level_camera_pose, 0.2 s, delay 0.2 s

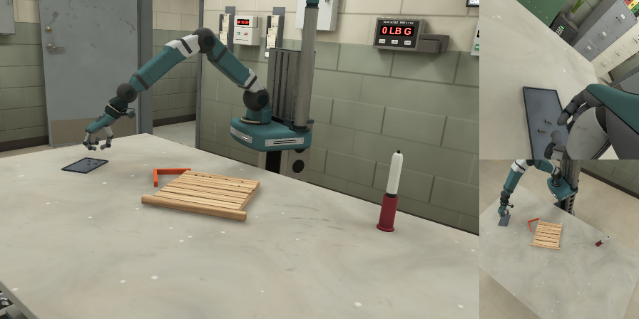R -489 448 1475, 0 100 1, -87 1 -49, 4, tips 17 34 106, 18 61 108, 6 44 74. Base. Camera 501, 2 29 96, 100 -6 0
R378612619500600501413501451004t500500500i500500500m500500500 B500500500

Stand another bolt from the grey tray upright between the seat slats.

R366620627500600502410500457004i500499500
